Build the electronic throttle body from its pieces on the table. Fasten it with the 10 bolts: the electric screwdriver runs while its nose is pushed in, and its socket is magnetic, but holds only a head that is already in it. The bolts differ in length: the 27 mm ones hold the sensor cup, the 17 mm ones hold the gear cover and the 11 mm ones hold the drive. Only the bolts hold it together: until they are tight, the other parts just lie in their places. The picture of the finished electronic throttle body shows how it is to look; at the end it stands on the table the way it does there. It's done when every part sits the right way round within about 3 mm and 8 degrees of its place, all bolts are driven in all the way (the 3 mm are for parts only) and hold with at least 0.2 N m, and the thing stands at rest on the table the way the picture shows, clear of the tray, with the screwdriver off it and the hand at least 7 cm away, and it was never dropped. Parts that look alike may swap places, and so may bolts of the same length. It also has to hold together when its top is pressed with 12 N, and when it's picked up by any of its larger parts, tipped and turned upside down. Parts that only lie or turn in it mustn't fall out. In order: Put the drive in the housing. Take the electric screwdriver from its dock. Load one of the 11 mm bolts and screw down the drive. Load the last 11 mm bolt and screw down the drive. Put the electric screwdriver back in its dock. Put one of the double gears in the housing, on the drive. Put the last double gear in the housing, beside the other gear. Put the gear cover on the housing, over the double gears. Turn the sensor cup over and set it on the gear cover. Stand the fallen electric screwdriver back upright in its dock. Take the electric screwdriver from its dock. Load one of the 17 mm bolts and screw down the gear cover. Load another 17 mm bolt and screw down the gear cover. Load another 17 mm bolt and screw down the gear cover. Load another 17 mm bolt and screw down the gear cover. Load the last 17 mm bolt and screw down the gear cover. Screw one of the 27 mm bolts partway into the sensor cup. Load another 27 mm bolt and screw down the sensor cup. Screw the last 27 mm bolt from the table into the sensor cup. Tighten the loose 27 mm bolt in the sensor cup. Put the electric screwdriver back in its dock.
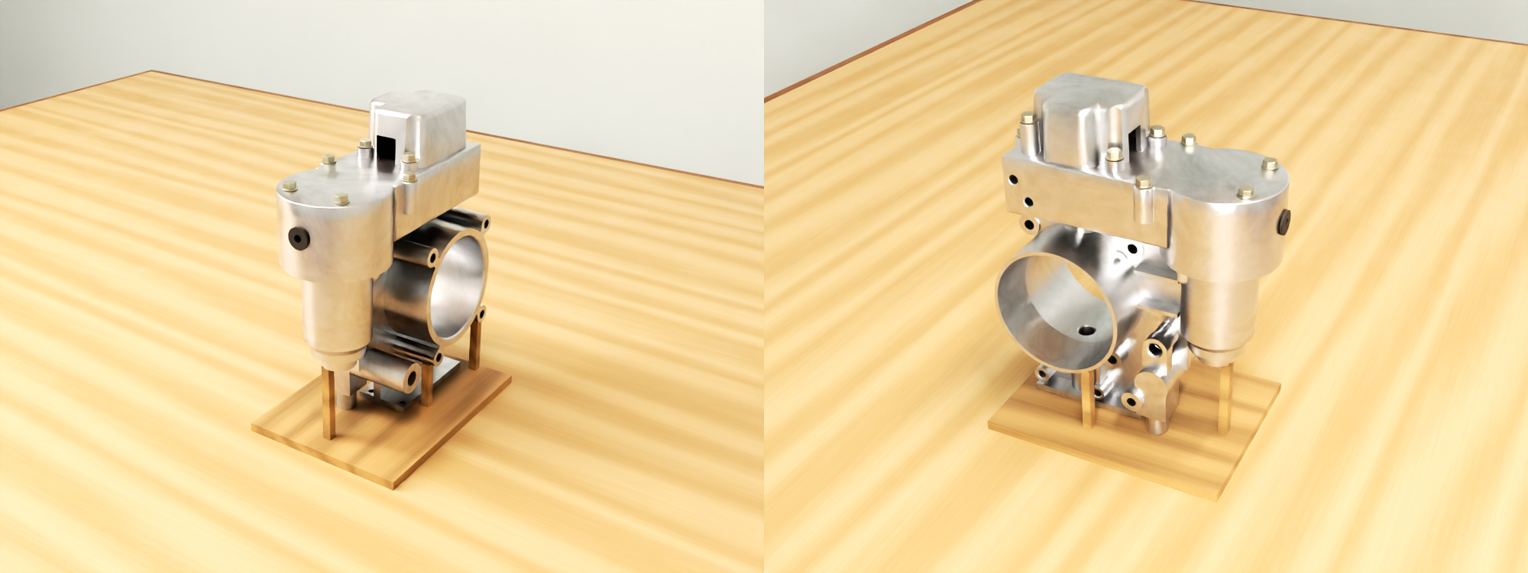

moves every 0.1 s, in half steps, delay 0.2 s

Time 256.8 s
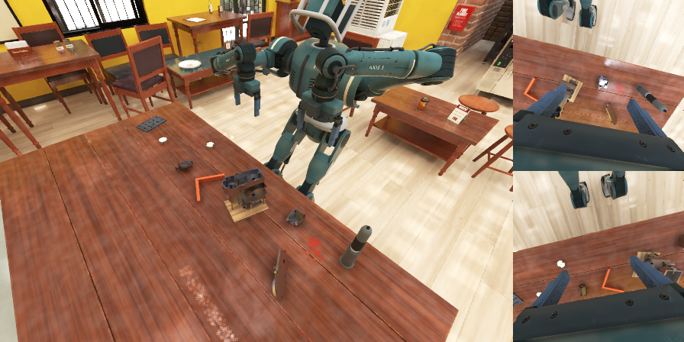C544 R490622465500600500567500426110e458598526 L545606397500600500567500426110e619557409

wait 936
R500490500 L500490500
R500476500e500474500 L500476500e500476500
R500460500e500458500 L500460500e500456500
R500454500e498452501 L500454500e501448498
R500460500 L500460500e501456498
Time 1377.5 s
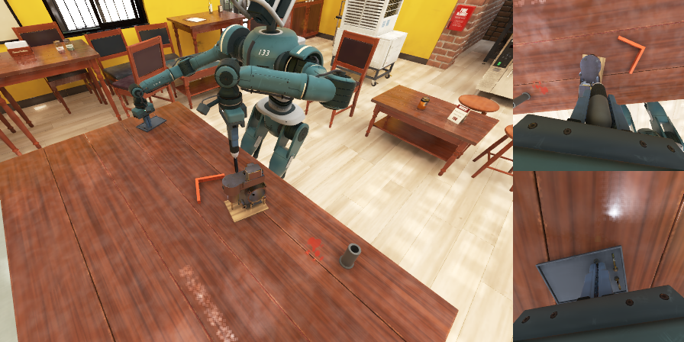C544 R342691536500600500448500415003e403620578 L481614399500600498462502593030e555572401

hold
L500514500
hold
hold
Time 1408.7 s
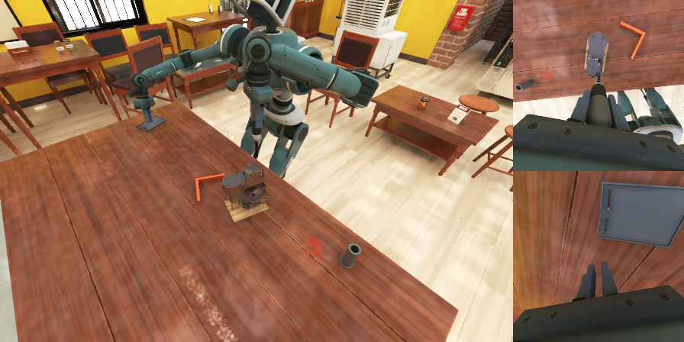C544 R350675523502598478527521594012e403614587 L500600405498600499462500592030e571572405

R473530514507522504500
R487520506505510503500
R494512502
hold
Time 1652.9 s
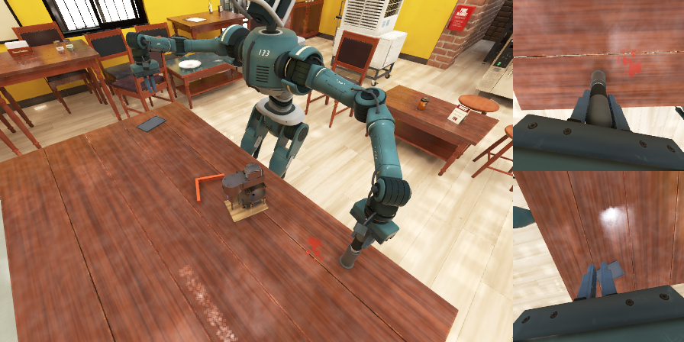C544 R375626513501600499426500433010e397595581 L577656335498600498454501589030e586586409

hold
hold
L500502500500500500515
hold
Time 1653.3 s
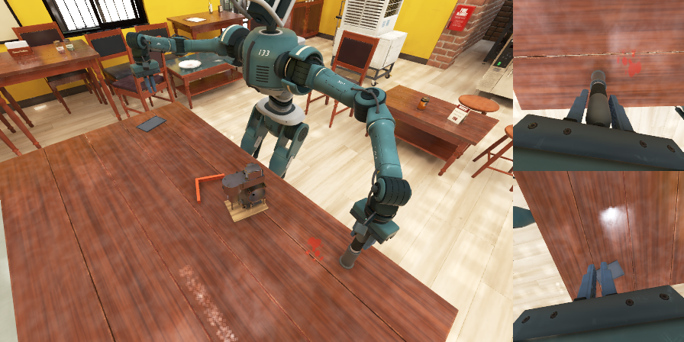C544 R375626513501600499426500433010e397595581 L577656335498600498454501589037e585586409

hold
hold
hold
hold
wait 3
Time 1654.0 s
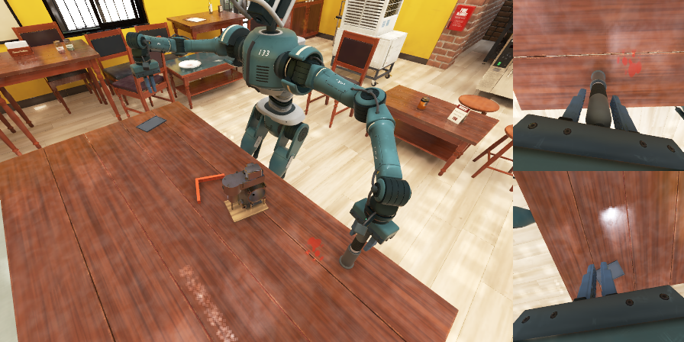C544 R375626513501600499426500433010e397595581 L577656335498600498454501589049e585586409

L500496500
L500492500
L500482500
L500468500
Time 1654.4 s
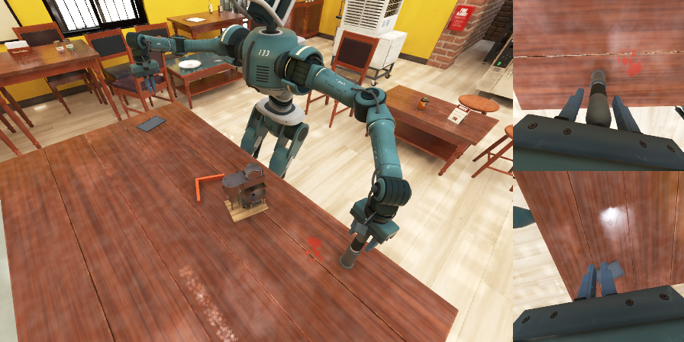C544 R375626513501600499426500433010e397595581 L577655335498600498454501589052e585586409

L502450499
L502436499
L501426502
L501422502
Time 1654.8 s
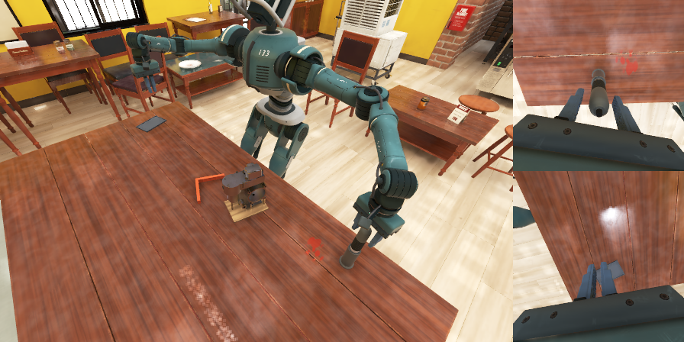C544 R375626513501600499426500433010e397595581 L577647335498600498454501589052e587585410

L500430500
L498444501
L498462499
L498478499
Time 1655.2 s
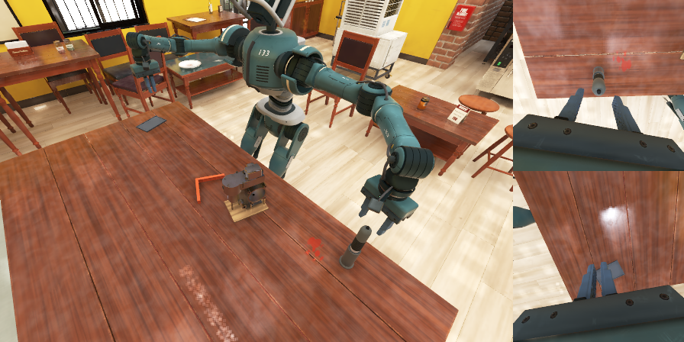C544 R375626513501600499426500433010e397595581 L577631335498600498454501589052e587582410

L498490501
hold
hold
hold
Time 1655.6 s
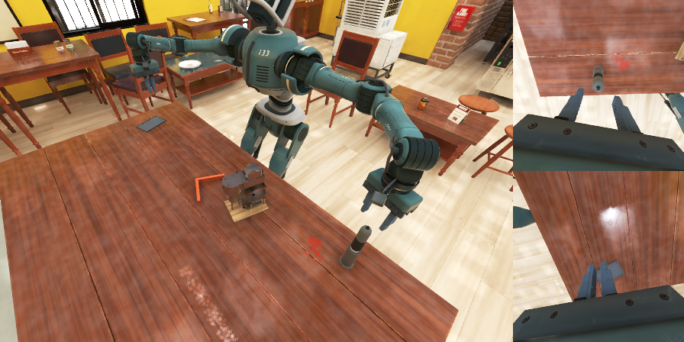C544 R375626513501600499426500433010e397595581 L577627335498600498454501589052e587580410

hold
hold
hold
hold
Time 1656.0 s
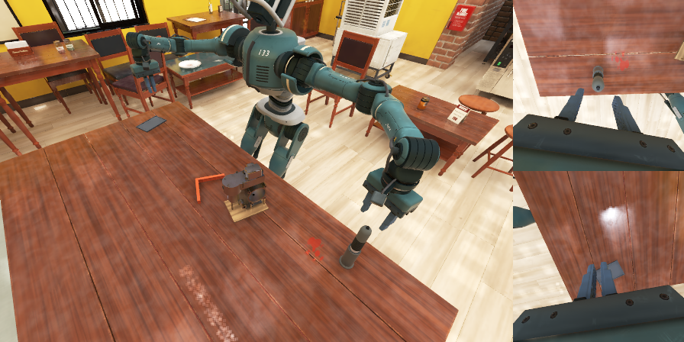C544 R375626513501600499426500433010e397595581 L577627335498600498454501589052e587580410

hold
hold
hold
hold
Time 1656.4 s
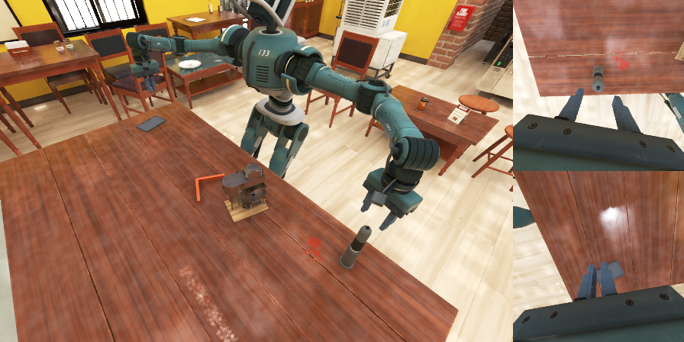C544 R375626513501600499426500433010e397595581 L577627335498600498454501589052e587580410

done
